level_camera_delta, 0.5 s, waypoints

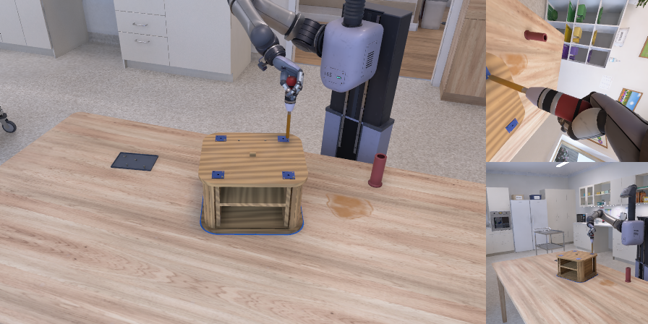R 139 552 1158, -10 66 -75, 99 0 -14, 0, tips 15 43 100, 17 47 106, 4 36 99, -11 40 102. Base. Camera 912, 0 56 83, 100 -1 0

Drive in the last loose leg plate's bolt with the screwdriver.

R499504501500500500500t508524484i499470482m500500500r500500500 B500500500
